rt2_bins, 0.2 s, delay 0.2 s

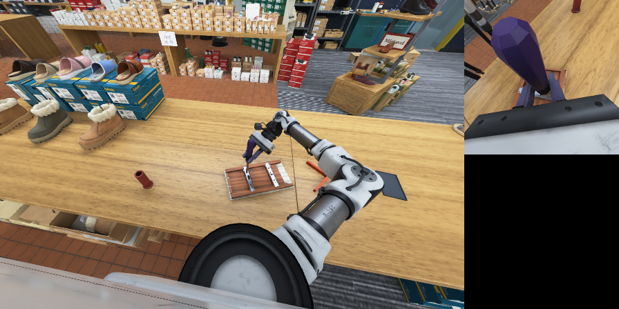R 691 11 149, -54 57 -62, 73 68 0, 27. Base. Head 9 50. Camera 246 12 696, 64 10 -77, 16 -99 0

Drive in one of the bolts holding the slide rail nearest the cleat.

0 128 128 128 128 128 128 255 128 128 128 128 128
